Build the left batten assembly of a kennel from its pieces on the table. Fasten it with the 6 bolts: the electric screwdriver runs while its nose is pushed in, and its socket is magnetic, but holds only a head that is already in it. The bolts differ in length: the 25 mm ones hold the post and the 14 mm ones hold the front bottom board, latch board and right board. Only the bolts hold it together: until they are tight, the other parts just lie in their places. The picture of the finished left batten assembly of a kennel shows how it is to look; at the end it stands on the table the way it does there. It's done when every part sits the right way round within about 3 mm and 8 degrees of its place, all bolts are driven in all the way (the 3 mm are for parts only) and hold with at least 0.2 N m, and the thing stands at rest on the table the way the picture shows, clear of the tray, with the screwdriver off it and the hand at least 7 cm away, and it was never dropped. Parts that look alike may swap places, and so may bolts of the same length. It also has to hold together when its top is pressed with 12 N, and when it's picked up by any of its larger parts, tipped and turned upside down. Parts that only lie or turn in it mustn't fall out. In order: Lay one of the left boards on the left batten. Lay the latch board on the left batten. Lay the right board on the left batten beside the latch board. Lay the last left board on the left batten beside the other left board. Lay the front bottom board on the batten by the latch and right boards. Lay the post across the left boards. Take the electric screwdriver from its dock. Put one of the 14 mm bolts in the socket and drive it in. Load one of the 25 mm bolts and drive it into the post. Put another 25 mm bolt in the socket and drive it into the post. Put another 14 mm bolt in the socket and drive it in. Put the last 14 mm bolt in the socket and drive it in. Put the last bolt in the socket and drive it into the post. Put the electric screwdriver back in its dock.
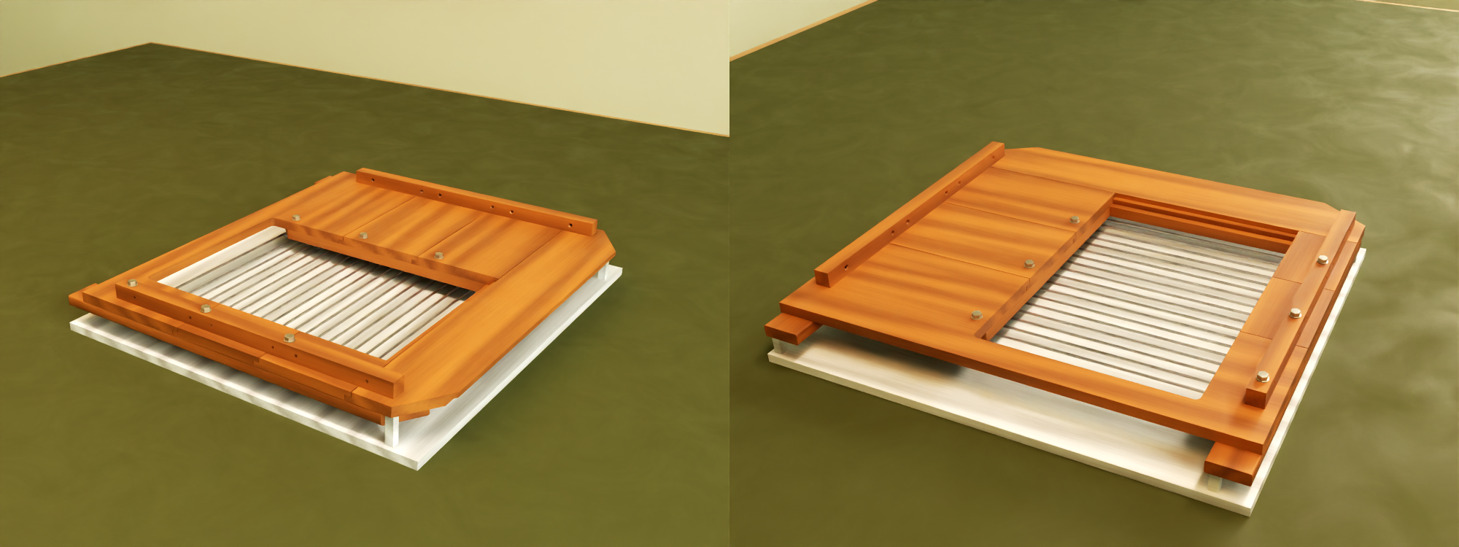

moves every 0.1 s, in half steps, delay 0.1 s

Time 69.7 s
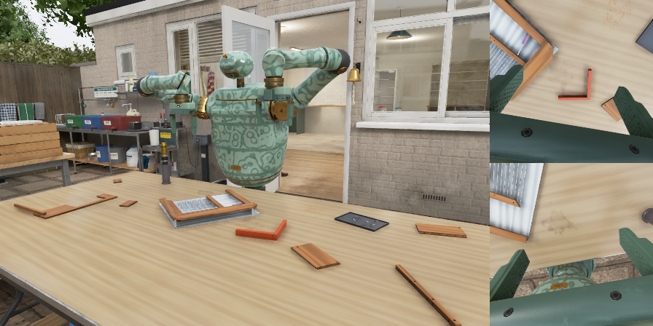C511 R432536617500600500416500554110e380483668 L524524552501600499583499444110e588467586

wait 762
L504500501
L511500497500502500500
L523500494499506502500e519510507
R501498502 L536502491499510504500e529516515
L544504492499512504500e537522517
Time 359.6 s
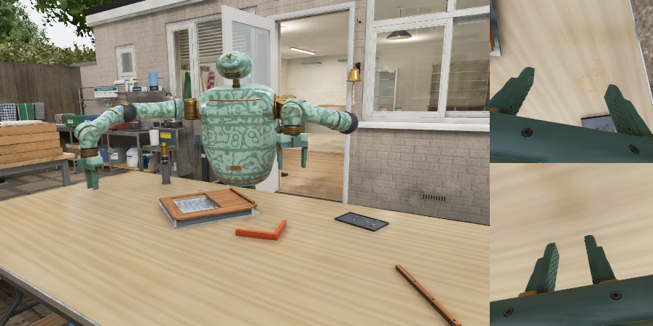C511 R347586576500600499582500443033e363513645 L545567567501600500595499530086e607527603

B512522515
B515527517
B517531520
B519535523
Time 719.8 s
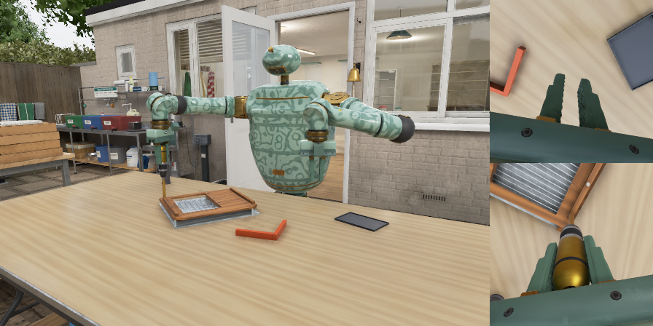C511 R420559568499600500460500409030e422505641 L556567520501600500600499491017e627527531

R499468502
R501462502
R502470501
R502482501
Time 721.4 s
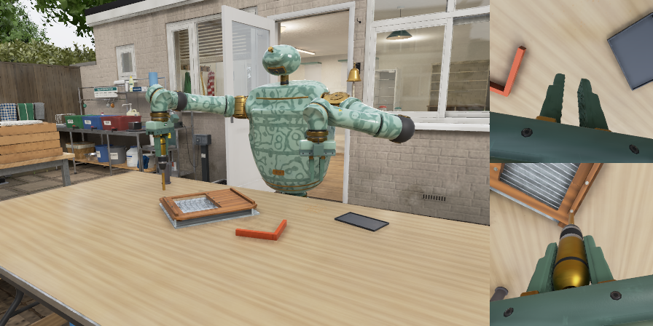C511 R420552568499600501460500409030e422501640 L556567520501600500600499491017e627527531

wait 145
R503498497
R505498489
R512500474
R519502462
R524502453498500499500
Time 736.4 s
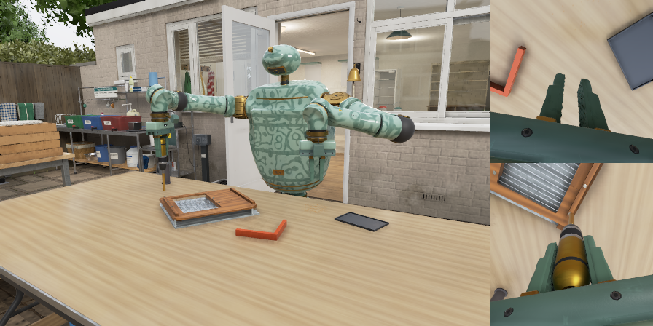C511 R421552565499600501460501409030e424501635 L556567520501600500600499491017e627527531

R523502448
R519502455
R515500469
R509498482
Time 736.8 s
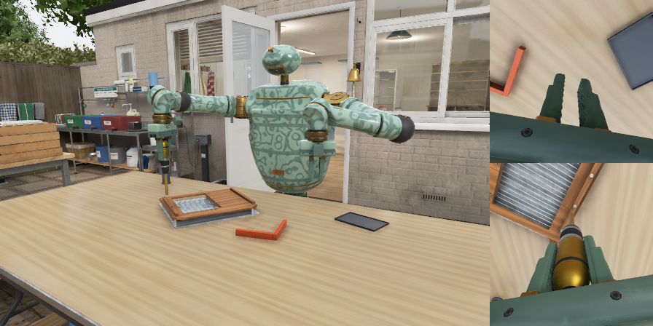C511 R426553555500600500459500409030e429502626 L556567520501600500600499491017e627527531

hold
hold
hold
hold
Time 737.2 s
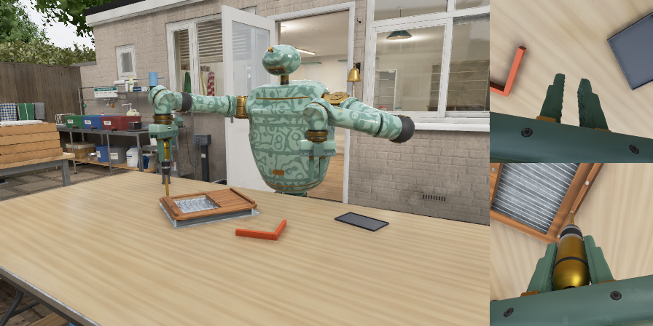C511 R426553553499600500459500409030e430502625 L556567520501600500600499491017e627527531

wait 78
R501500502
R499506502
R499512502
R500512500
R500510500
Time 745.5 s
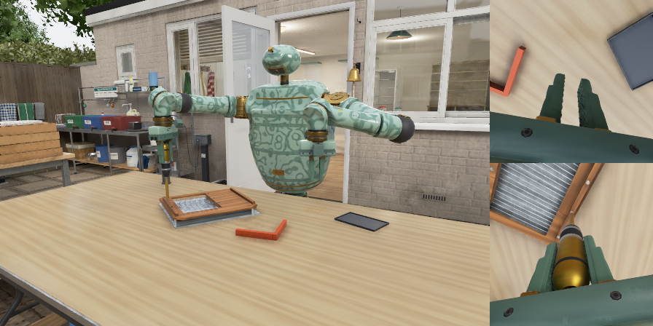C511 R426556553499600500459500409030e430503626 L556567520501600500600499491017e627527531

R502508501
R502506501
hold
hold
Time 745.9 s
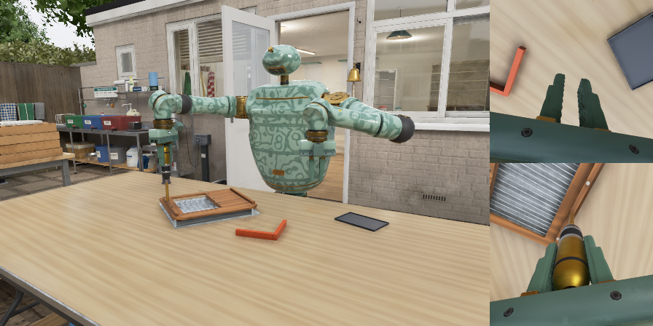C511 R426558553499600500459500409030e430505625 L556567520501600500600499491017e627527531

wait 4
R499500502
R499508502
R501516502
R502522501
hold
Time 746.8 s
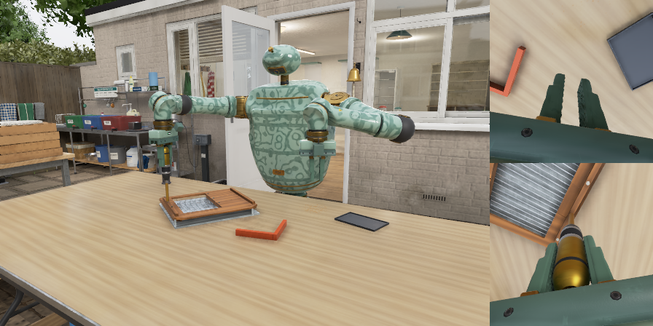C511 R426559553499600500459499409030e429505625 L556567520501600500600499491017e627527531

R500512500
hold
R495510503
hold
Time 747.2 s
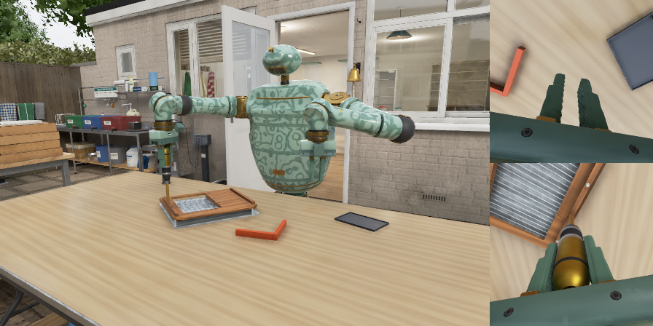C511 R427559554500600500460500409030e430505625 L556567520501600500600499491017e627527531

hold
hold
hold
hold
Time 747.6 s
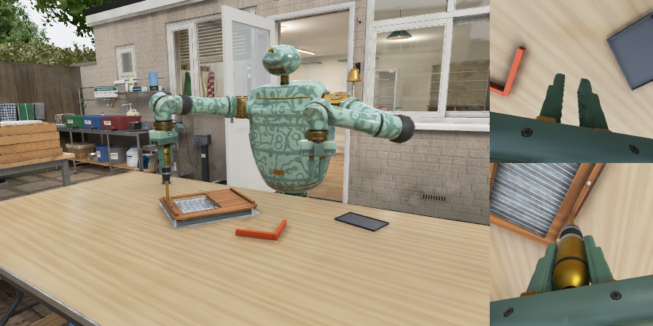C511 R427559553500600500460500409030e429506626 L556567520501600500600499491017e627527531

hold
hold
hold
hold
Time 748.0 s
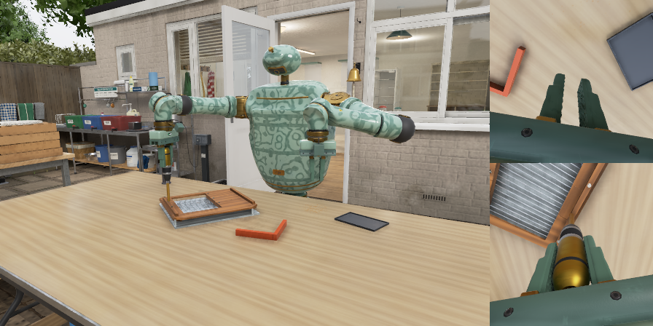C511 R426559553499600499459499409030e429505626 L556567520501600500600499491017e627527531

hold
hold
hold
hold
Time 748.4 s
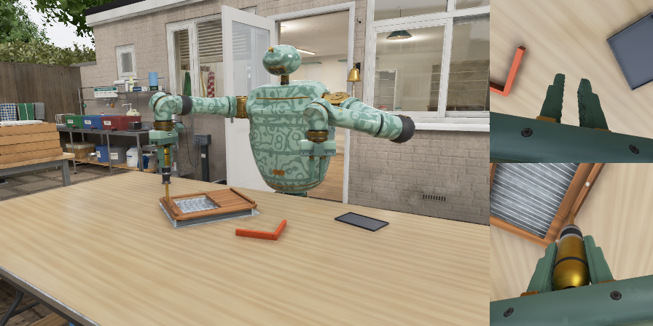C511 R427559553499600500459500409030e430505625 L556567520501600500600499491017e627527531

hold
hold
hold
hold
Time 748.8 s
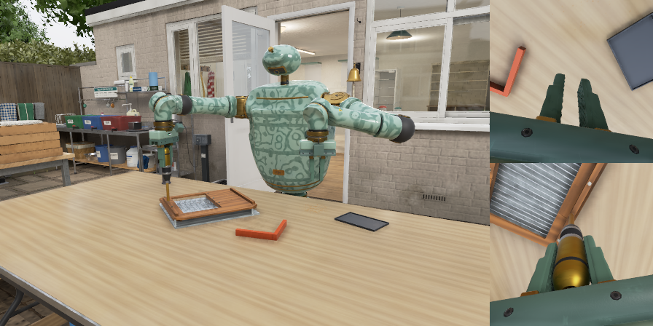C511 R427559553500600500460500409030e429506626 L556567520501600500600499491017e627527531

hold
hold
hold
hold
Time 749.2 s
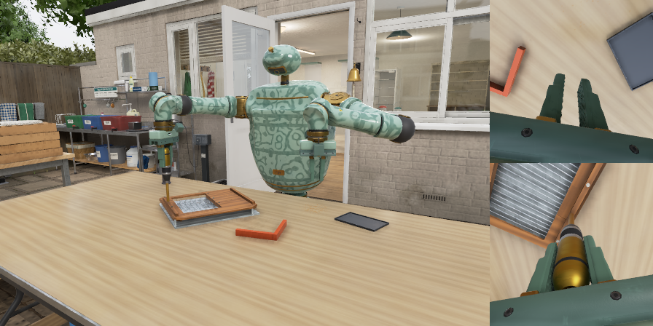C511 R426559553499600500459500409030e430505625 L556567520501600500600499491017e627527531

hold
hold
hold
hold
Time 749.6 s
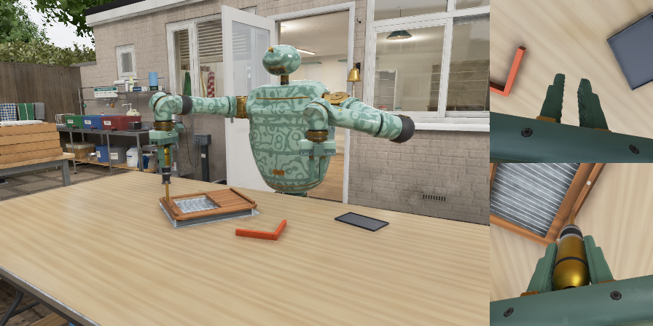C511 R427559553500600500460500409030e429506625 L556567520501600500600499491017e627527531

hold
hold
hold
hold
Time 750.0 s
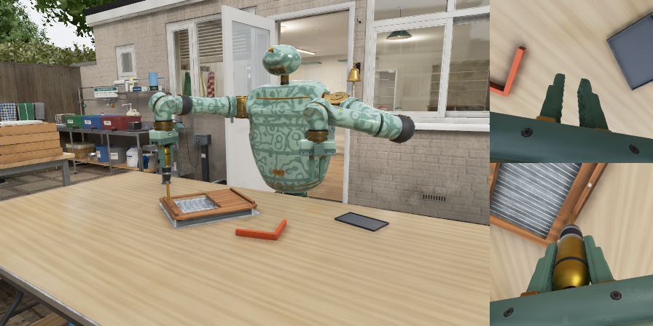C511 R427559553499600499459499409030e429505626 L556567520501600500600499491017e627527531

hold
hold
hold
R500512500
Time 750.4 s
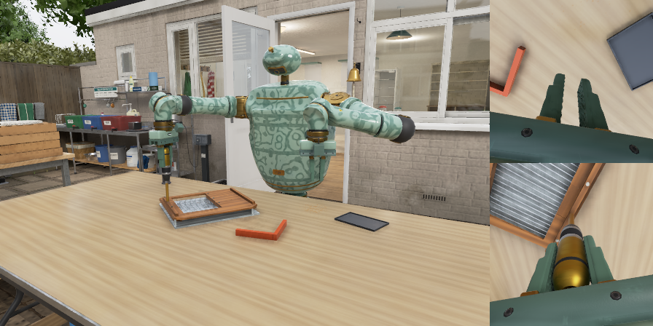C511 R427559553499600500459500409030e430505625 L556567520501600500600499491017e627527531

hold
R497510503
hold
hold
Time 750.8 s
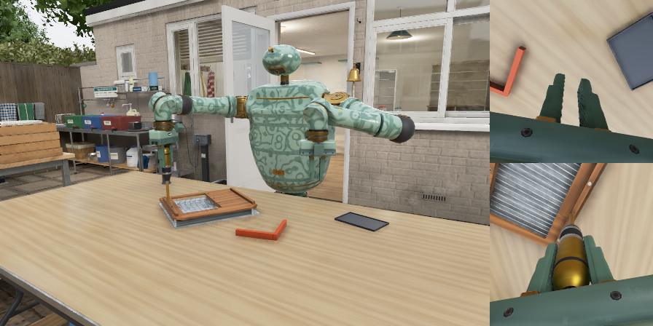C511 R427559553500600500460500409030e429506626 L556567520501600500600499491017e627527531

hold
hold
hold
hold
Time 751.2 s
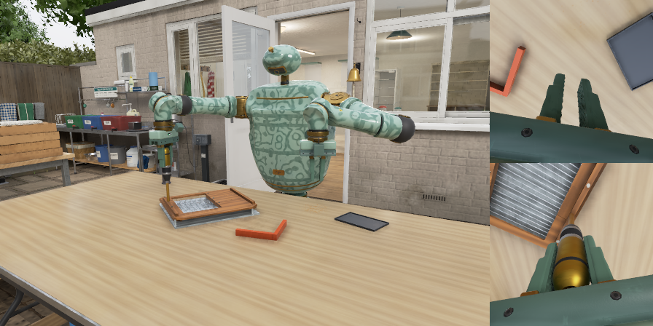C511 R426559553499600500459500409030e430505625 L556567520501600500600499491017e627527531

hold
hold
R501512502
hold
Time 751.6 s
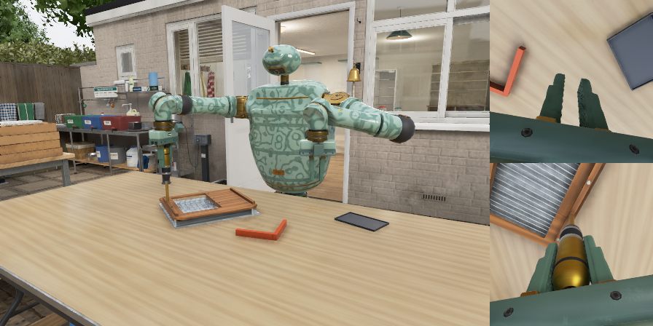C511 R427559553500600500460500409030e429506626 L556567520501600500600499491017e627527531

R497510503
hold
hold
R500508500
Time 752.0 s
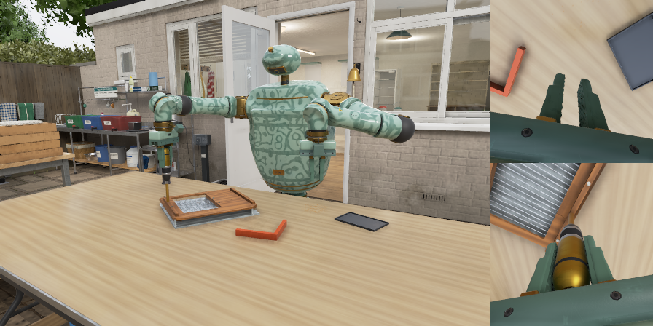C511 R426559553499600500460500408030e429506626 L556567520501600500600499491017e627527531

R500510500
hold
hold
hold
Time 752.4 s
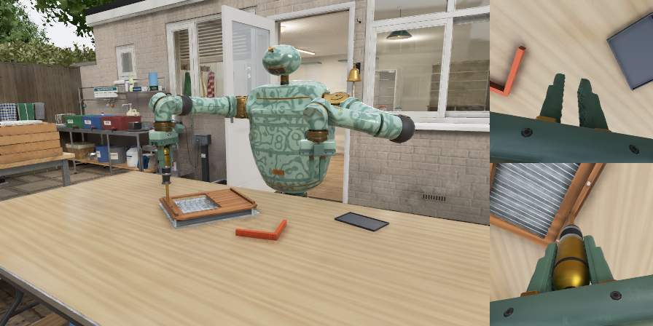C511 R426560553499600500459500409030e429506625 L556567520501600500600499491017e627527531

R499510502
hold
hold
R500510500
hold
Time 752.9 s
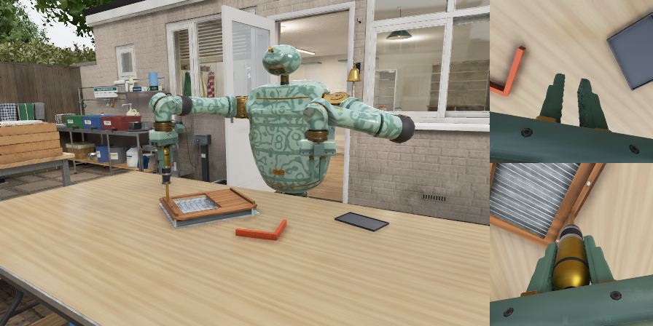C511 R426560553499600500459500409030e429506625 L556567520501600500600499491017e627527531

hold
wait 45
R500508500
R500502500
R500492500
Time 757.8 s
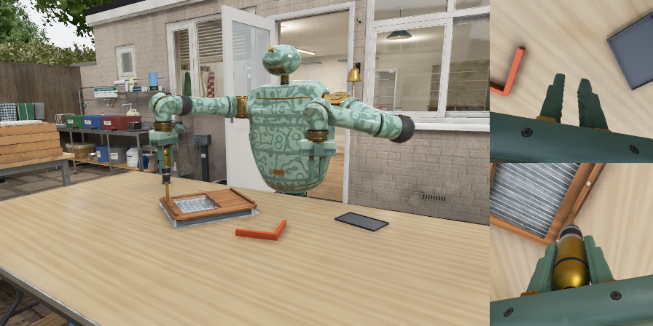C511 R426559553499600500459500409030e430505625 L556567520501600500600499491017e627527531

R500482500
R500472500
R502460501
R502468501
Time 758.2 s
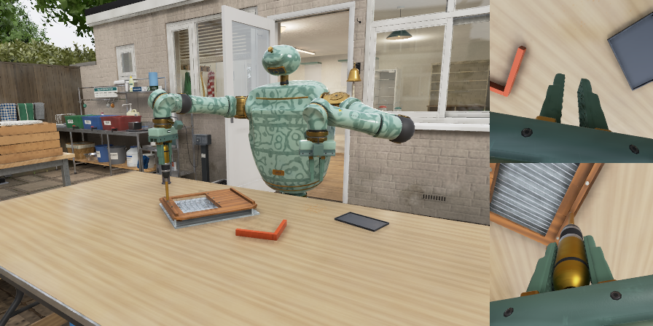C511 R426554553499600500460500409030e430503625 L556567520501600500600499491017e627527531

R502480501
R499490502
hold
hold
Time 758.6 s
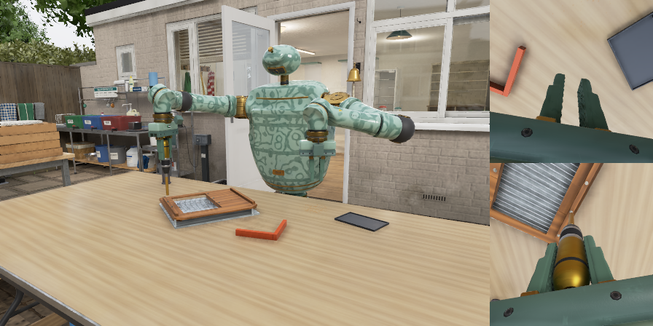C511 R426552553499600500459500409030e430501625 L556567520501600500600499491017e627527531

hold
hold
hold
hold
R502496501
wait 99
R500496508500502500500
R498496520500506500500
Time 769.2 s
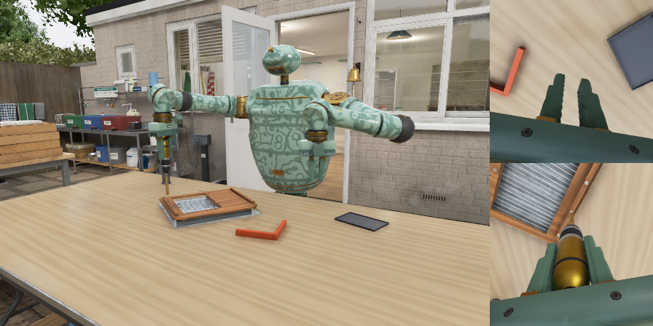C511 R426552553499600500459500409030e430501626 L556567520501600500600499491017e627527531

R500496537500514500500
R499496560500522500500
R498498579500530500500
R497498597500536500500
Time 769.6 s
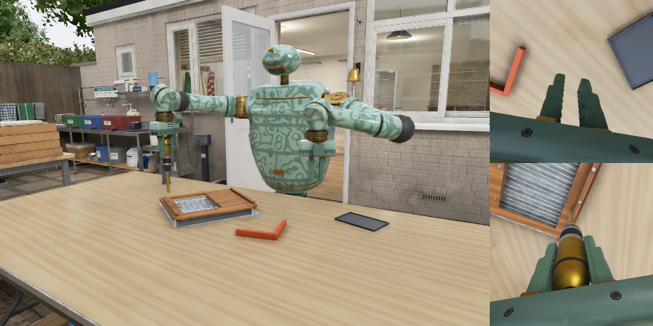C511 R426552564499600500446499416030e423502637 L556567520501600500600499491017e627527531

R496500607501540498500
R495500611501542498500
R495500611501542498500
R495500611502542499500
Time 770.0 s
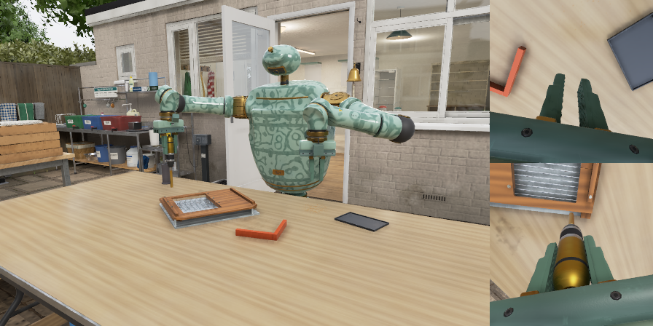C511 R424552587499600499424498435030e417504659 L556567520501600500600499491017e627527531

R495500613502544499500
R495500611501544498500
R495498611501542498500
R495496611502540499500
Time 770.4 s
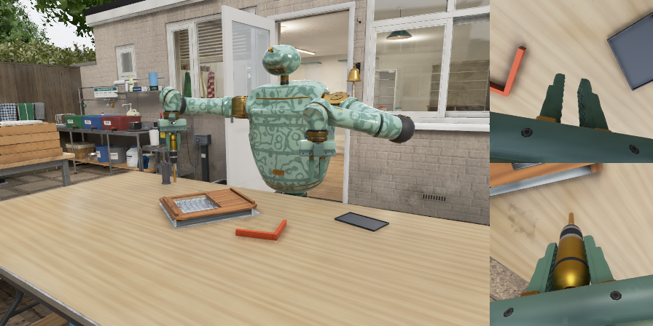C511 R422552609499600499408499462030e417507682 L556567520501600500600499491017e627527531

R491492610502536499500
R484486606501530498500
R477478602500518500500
R468470599502504501500
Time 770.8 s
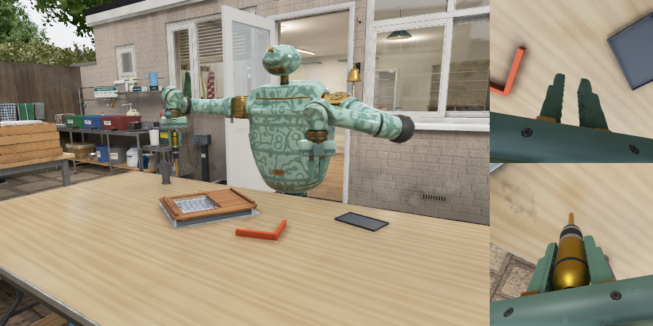C511 R419550631499600499402499482030e424508703 L556567520501600500600499491017e627527531

R457464592502492501500
R450460588502484499500
R448458587501480498500
R448458587500478500500
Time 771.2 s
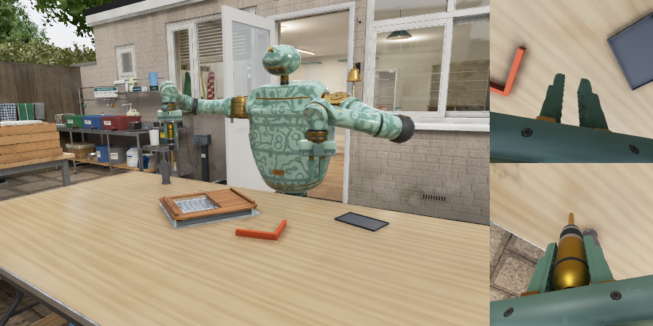C511 R409542650500600500404500472030e432509716 L556567520501600500600499491017e627527531

R449462585502478501500
R453474576502480501500
R462484562502484501500
R472496546500488500500e521484521
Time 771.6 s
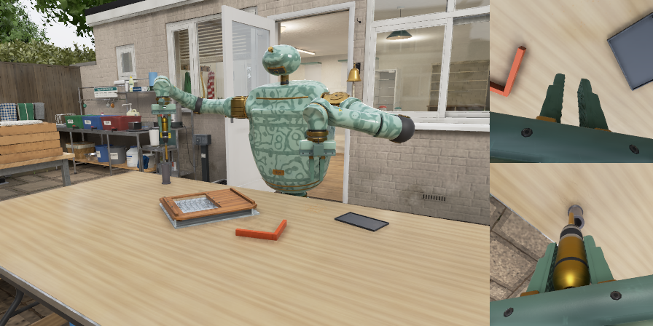C511 R399537665500600500409500459030e437508722 L556567520501600500600499491017e627527531

R485504531500492500500
R493512517
R498510506499498502500
hold
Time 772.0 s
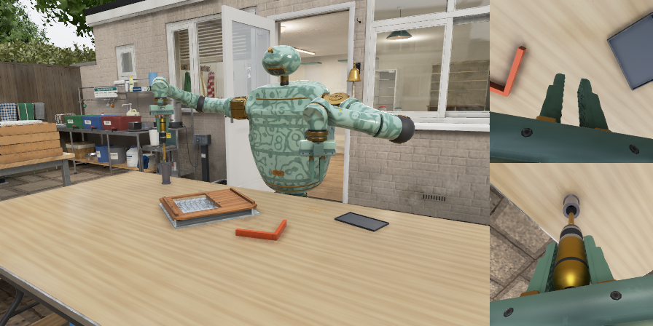C511 R397539670500600500410500456030e439507724 L556567520501600500600499491017e627527531

hold
hold
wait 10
R500500500
R502506501
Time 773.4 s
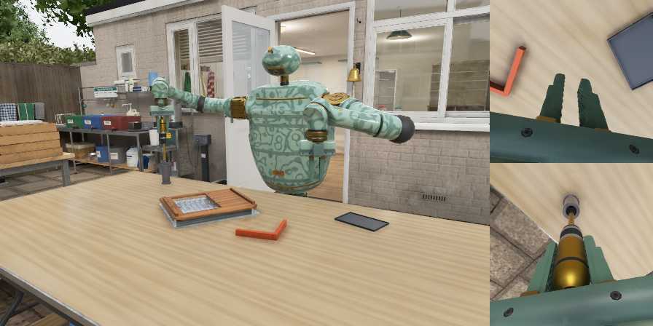C511 R397540669499600500410499456030e439507724 L556567520501600500600499491017e627527531

R502516501
R502532501
R501548498
R502564499
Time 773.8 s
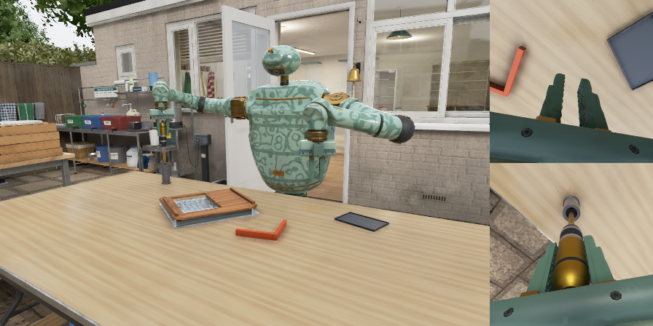C511 R397547669499600500410499456030e440508725 L556567520501600500600499491017e627527531

R506570500
R506568500
R504560501
R499548502
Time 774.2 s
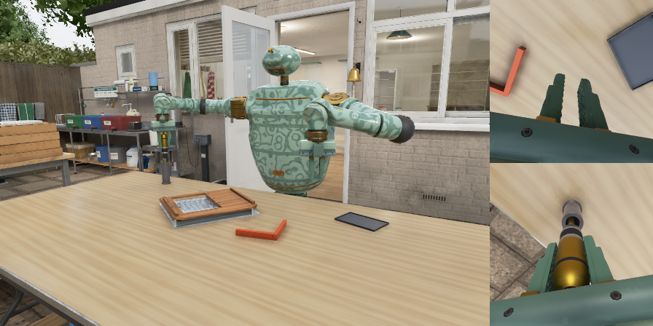C511 R397561669499600500410499456030e442510727 L556567520501600500600499491017e627527531

R499536502
R500522500
R500514500
R500508500
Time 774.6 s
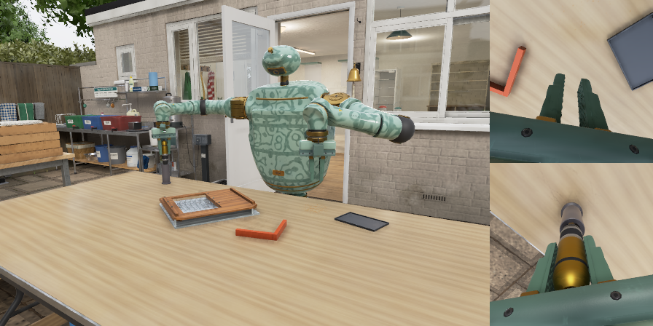C511 R397567669499600500410499456030e442510727 L556567520501600500600499491017e627527531

R499504502
hold
hold
R502498501
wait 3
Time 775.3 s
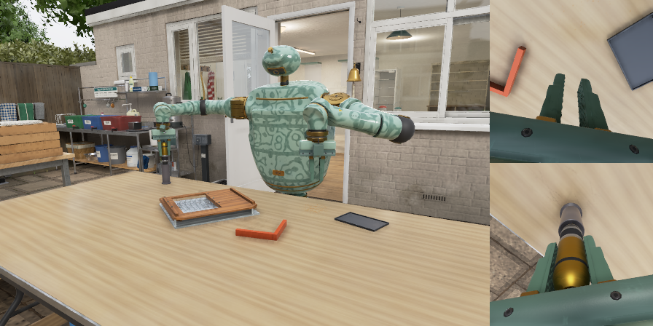C511 R397568669499600500410499456030e442511727 L556567520501600500600499491017e627527531

hold
R502498501500500500532
R502500501
hold
hold
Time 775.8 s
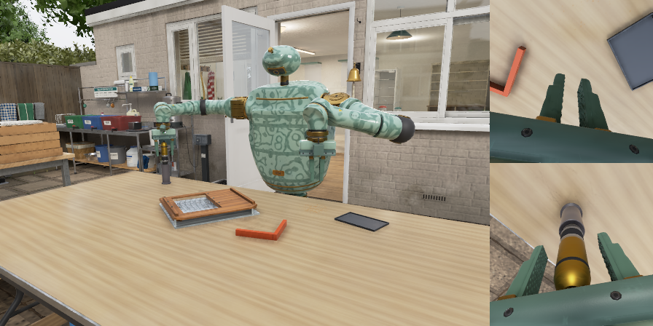C511 R397568669499600500410499456062e442511727 L556567520501600500600499491017e627527531

hold
R500492500
R499482502
R499468502
R499452502e498500499
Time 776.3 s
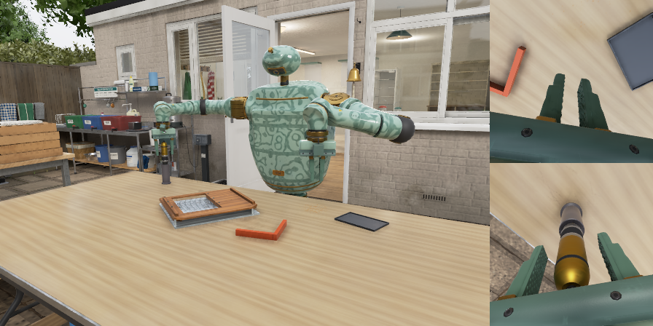C511 R397566669499600500410499456062e442510727 L556567520501600500600499491017e627527531

R499436502 Le499504502
R501422502
R502420501
R501418498
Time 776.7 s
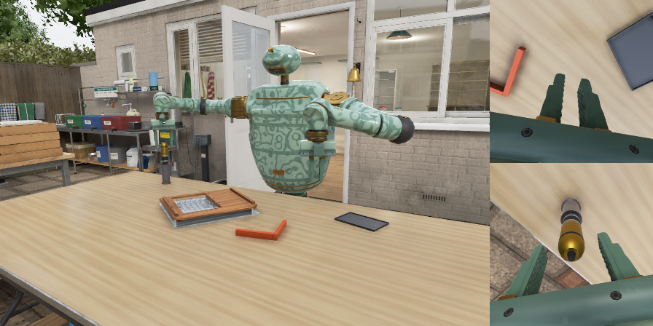C511 R397552670499600499410499456062e441509726 L556567520501600500600499491017e627528531

R501434498
R500450500
R500470500
R500484500
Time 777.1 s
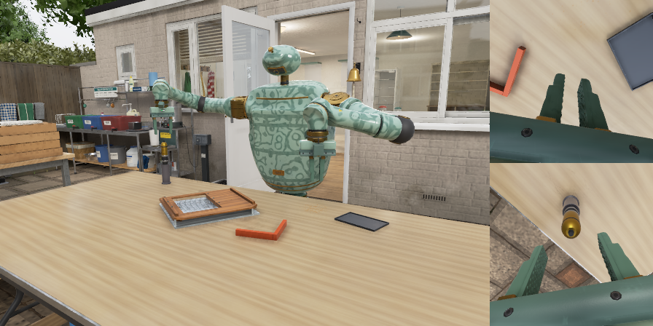C511 R397539669499600499410499456062e440506724 L556567520501600500600499491017e627528531

hold
hold
hold
hold
